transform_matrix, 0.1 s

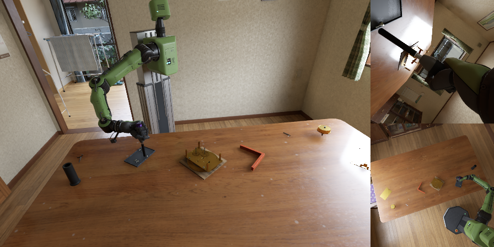R 496 -496 936, 100 -6 -5, 6 100 -4, 0, tips 35 65 102, 20 38 68, 5 36 68, -9 33 62. Base. Camera 1184 -869 1440, -64 58 -51, 70 71 -6
matrix: -0.055 0.059 0.997 0.496 -0.039 0.997 -0.061 -0.496 -0.998 -0.042 -0.053 0.936; gripper: 0.000; thumb: 0.035 0.065 0.102; index: 0.020 0.038 0.068; middle: 0.005 0.036 0.068; ring: -0.009 0.033 0.062
base: 0.000 0.000 0.000

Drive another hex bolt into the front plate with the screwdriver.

matrix: -0.059 0.037 0.998 0.497 -0.042 0.998 -0.039 -0.488 -0.997 -0.044 -0.057 0.942; thumb: 0.034 0.069 0.100; index: 0.021 0.046 0.056; middle: 0.005 0.043 0.058; ring: -0.010 0.043 0.053
